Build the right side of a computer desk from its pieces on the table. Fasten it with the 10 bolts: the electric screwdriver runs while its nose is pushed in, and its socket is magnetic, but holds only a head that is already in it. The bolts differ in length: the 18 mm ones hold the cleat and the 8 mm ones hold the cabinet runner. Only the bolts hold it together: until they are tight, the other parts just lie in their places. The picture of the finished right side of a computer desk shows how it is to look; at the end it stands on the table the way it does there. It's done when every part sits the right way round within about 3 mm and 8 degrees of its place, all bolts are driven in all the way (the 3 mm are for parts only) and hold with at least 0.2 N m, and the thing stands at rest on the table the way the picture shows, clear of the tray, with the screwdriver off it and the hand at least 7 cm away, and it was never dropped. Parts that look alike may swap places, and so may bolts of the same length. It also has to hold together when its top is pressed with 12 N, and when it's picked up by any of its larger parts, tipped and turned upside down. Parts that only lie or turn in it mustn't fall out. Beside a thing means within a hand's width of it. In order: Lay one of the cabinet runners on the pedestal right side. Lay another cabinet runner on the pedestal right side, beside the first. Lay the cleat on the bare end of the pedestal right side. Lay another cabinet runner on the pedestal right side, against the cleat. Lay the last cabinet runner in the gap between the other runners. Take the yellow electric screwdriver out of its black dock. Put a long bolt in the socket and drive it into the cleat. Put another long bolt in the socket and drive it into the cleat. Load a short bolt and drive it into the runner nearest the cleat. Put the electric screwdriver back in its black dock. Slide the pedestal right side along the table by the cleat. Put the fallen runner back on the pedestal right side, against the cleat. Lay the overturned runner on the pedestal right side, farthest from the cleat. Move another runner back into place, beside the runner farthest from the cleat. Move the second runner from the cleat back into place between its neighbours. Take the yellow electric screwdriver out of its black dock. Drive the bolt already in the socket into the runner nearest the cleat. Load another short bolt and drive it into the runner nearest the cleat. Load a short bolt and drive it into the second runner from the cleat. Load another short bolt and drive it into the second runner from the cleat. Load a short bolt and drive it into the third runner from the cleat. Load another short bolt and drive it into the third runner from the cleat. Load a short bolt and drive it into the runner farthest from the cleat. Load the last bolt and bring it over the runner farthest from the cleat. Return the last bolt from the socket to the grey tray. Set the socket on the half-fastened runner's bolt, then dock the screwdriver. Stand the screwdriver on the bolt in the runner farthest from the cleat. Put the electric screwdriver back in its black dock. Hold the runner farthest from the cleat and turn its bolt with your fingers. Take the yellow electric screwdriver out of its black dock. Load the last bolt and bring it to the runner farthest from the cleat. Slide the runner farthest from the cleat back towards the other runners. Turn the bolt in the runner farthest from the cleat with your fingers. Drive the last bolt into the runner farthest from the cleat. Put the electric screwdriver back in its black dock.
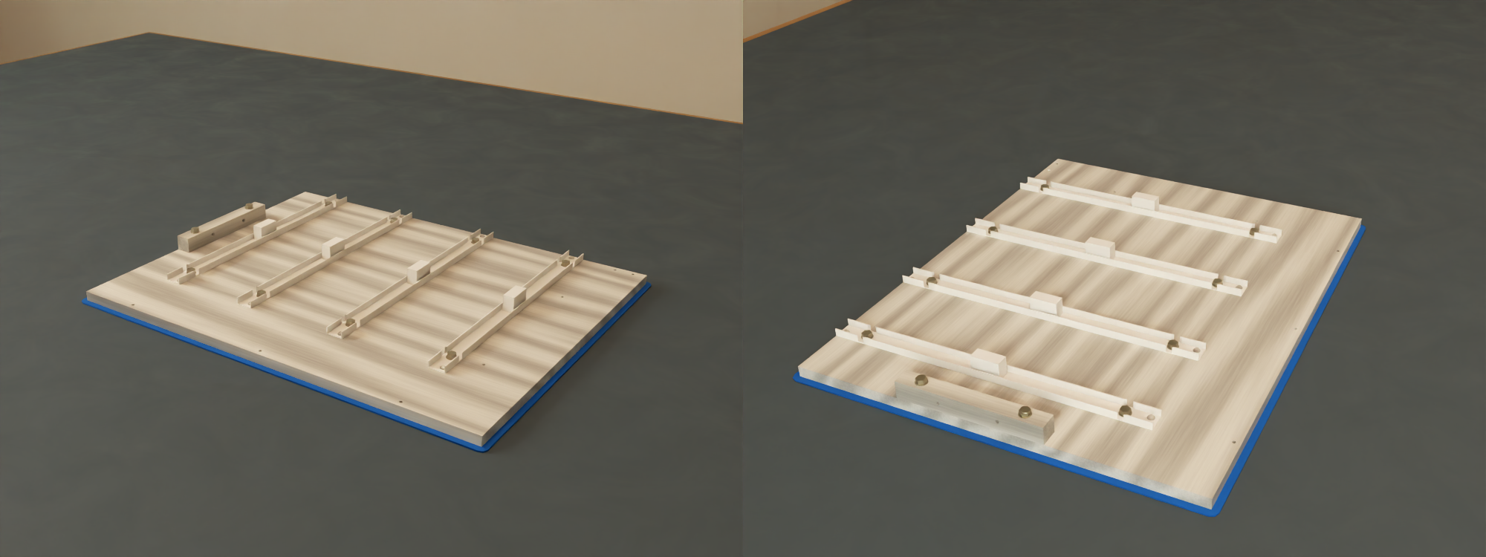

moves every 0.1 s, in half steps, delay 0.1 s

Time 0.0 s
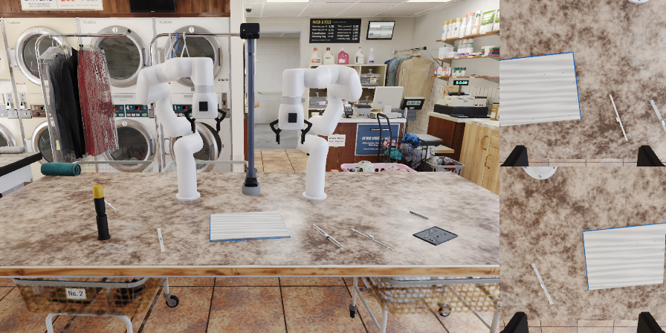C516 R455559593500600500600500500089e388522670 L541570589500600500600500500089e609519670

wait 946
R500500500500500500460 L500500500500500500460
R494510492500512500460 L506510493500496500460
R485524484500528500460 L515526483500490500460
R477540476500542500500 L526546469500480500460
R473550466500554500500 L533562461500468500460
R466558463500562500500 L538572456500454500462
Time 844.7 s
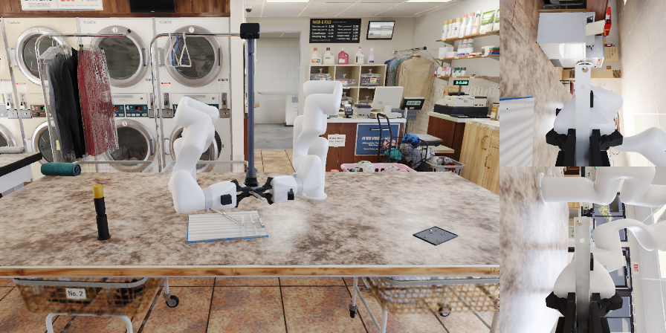C516 R498614566591500542499400500011e449542614 L507614560411503455497400499012e577519639

hold
hold
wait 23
L504500501
L516500508
R500500502 L535498517
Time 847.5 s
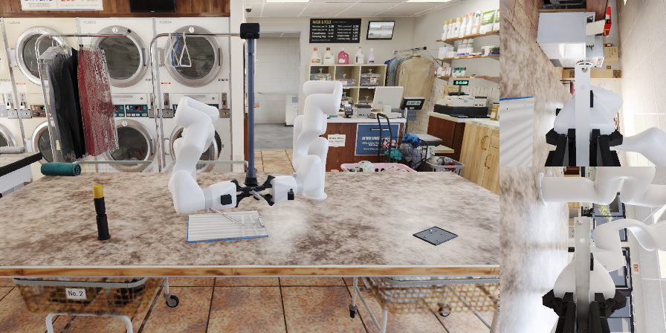C516 R498614566591500542500400500011e449542614 L507614560411503455497400499026e577519639

L544500523503500497500
L548498522504500491500
L539500518510502478500
R496502501499500504500 L528500513517502467500
R483508502496500517500 L526500511521502456500
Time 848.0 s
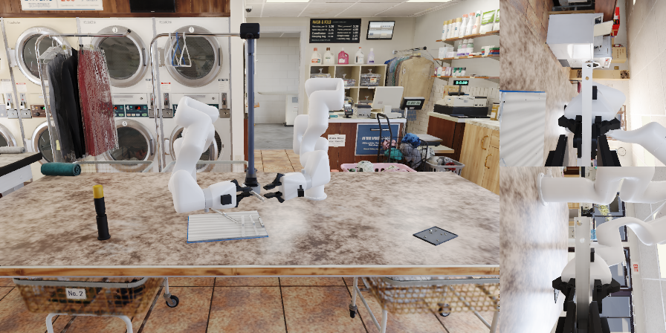C516 R498614566591500542499400500011e449542614 L518614565412513455488401495026e581516649

R467514502490500532500 L530502512526502447500
R450522504486502546500 L535498509527500441500
R441530506486502556500 L536500511527500441500
R436534507482504562500e498450572 L537496507524500444500
R436534507482504564500 L535500509523500450500
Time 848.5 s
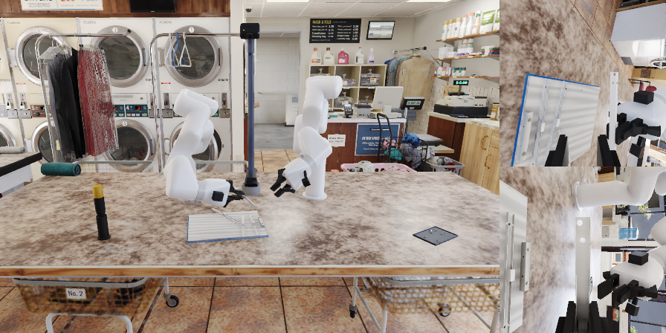C516 R488619567586532540531405508011e448534624 L527614569429561465445421474026e584515670

R436536507482506564500 L534498511520502453500
R433538504480506563500 L536500513520502455500
R435540506479508561500e486468571 L540504514521502456500
R435540504479510561500 L544506515521502456500
R435544506479510561500 L549504517521502458500
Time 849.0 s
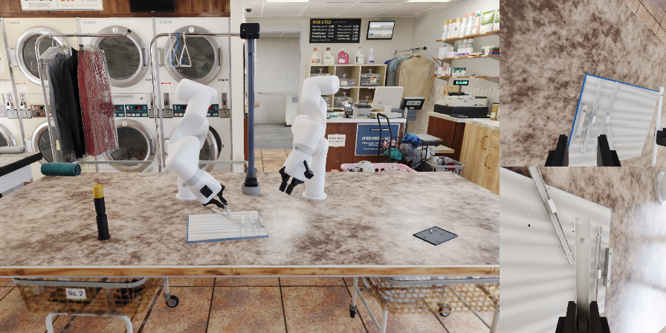C516 R470629569557578526577439518011e445523642 L537614572461590481418456463026e582516676

R435544504477510560500 L551504517520502462500
R439542505478510556500e541508552 L559506519518502463500
R448534501480508547500 L561510521516504469500
R460526502484506537500 L551508519512504478500
R471518501488504524500 L532506512507502487500
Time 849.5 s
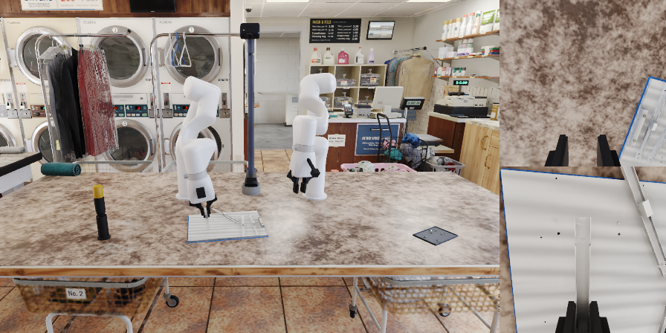C516 R453640570512599505598488517011e451522656 L552616577494600497409493460026e578516675

R485510500495502513500 L515504506
hold
hold
hold
hold
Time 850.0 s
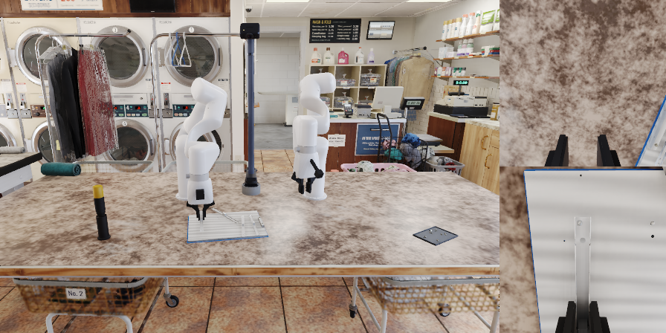C516 R449642570500600500599500515011e456525659 L556617578500600500408500461026e578516675

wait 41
R500506500
R500522500
R500534500
R500534500
R500528498
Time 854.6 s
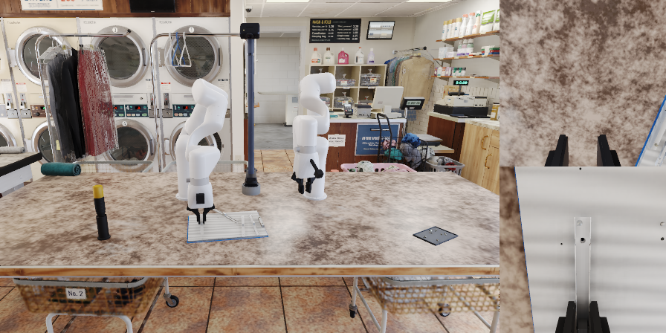C516 R449648570500600500599500515011e458526656 L556617578500600500408500461026e578516675

R500518498500500502500
R500510498
R498508500
R500508502
R500508502500500500500
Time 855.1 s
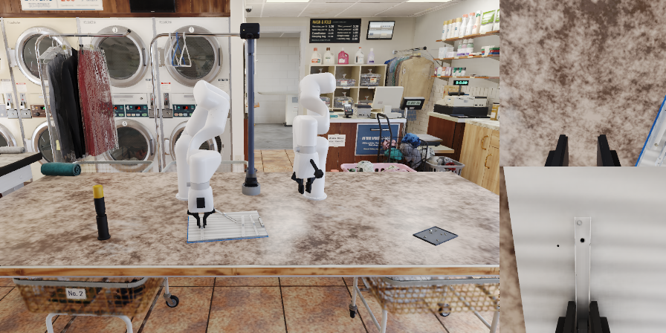C516 R450651570500600500599500515011e460528654 L556617578500600500408500461026e578516675

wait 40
R500506502
R500504502
R500502502500500500514
R500502502500500500511
hold
hold
hold
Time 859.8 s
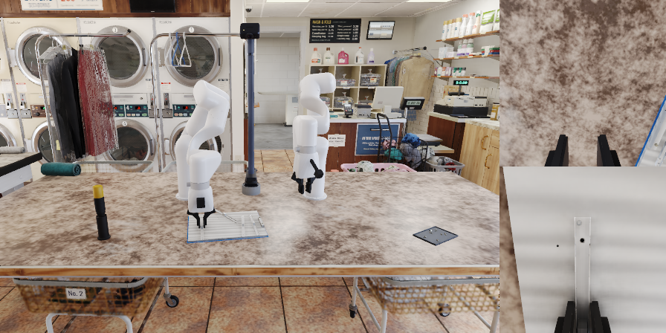C516 R450651570500600500599500515016e459528654 L556617578500600500408500461026e578516675

hold
R498502500
hold
hold
hold
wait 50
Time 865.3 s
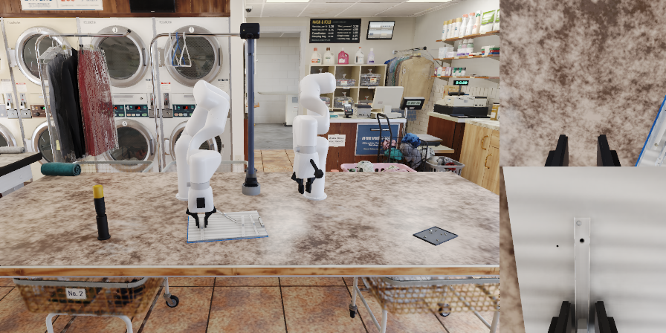C516 R450651570500600500599500515022e459528654 L556617578500600500408500461026e578516675

hold
hold
hold
hold
hold
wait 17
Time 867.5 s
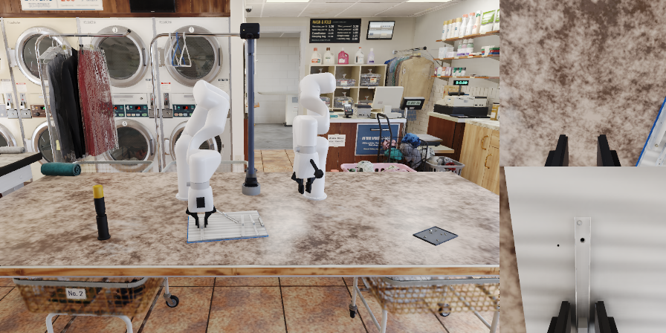C516 R449651570500600500599500515022e459527654 L556617578500600500408500461026e578516675

hold
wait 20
R500496500
R500480500
R503460505500498500504
R514448520500490500500
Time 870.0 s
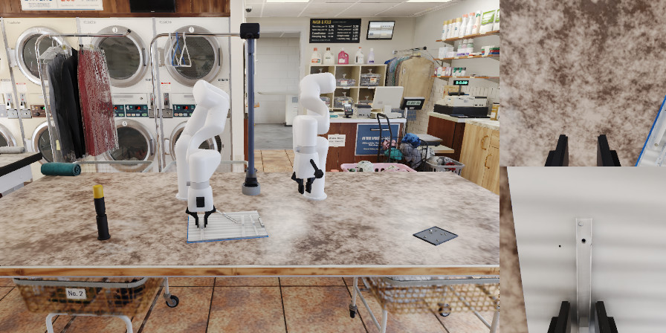C516 R449649570500600500599500515022e459527655 L556617578500600500408500461026e578516675

R524452537500482500500
R530472551502478500500
R533488556502474500500
R529498551502478500500
R526502544500480500500
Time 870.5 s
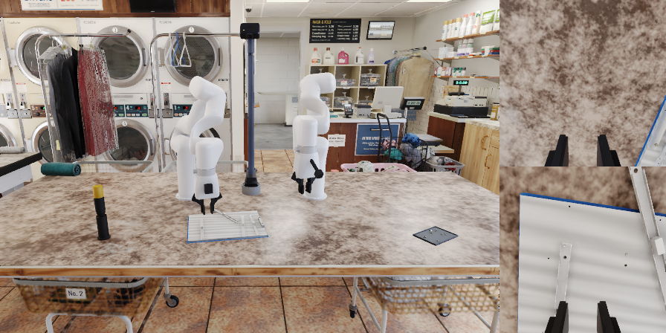C516 R456640580500600500595500532026e452523670 L556617578500600500408500461026e578516675

R534504554500474500500
R540506564500470500500
R538508561502472500500e480504547
R532510553502476500500
R524510543502480500500
